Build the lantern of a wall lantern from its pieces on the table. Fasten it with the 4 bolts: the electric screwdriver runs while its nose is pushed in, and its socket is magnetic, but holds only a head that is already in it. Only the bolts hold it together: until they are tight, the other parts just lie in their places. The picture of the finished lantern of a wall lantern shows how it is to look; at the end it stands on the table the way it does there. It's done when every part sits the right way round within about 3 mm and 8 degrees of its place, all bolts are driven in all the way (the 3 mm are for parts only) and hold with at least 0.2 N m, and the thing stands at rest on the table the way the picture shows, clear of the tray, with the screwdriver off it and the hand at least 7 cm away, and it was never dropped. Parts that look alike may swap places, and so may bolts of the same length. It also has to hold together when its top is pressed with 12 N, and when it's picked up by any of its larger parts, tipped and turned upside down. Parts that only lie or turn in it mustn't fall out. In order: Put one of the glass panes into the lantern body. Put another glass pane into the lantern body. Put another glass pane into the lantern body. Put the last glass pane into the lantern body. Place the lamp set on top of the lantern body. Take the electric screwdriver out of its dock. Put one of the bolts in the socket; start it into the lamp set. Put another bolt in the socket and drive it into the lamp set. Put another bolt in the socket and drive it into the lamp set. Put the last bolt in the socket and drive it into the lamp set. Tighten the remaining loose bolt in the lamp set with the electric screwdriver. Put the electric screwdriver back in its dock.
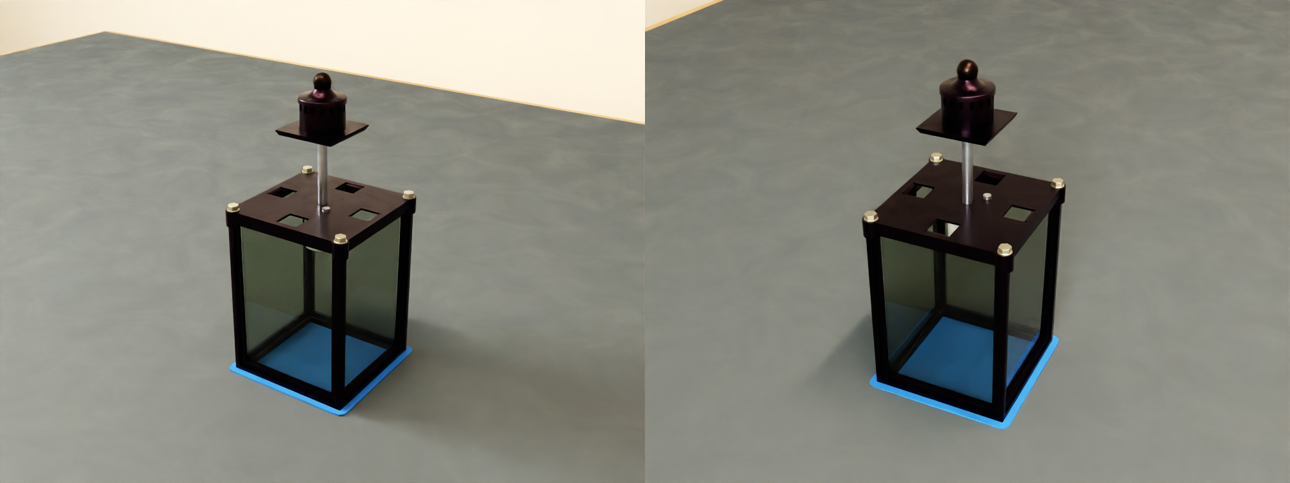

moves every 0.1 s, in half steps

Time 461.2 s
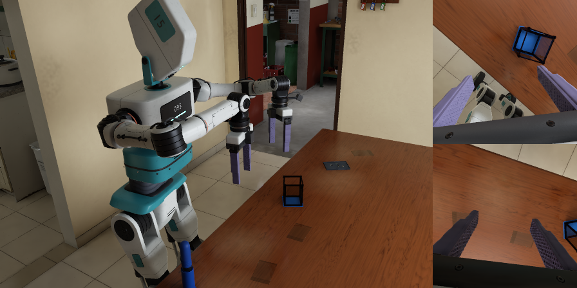C525 R516676554503600499542500591090e463613499 L557683634499600495538495408110e530640704

R534564433498498497500 L484490533513484498500e495480513
R531562437 L491494516
R531562439499498496500e487542485
R530564438 Le502500499
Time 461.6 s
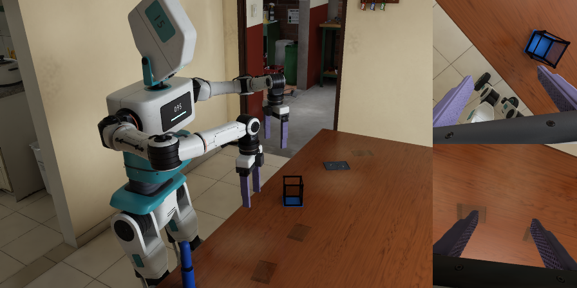C525 R523690540504600499541499591090e460622495 L555681639501600500544500410110e529638706

R529562436 L502500499500500500500
R530562435498498497500
R530566435
R534564437
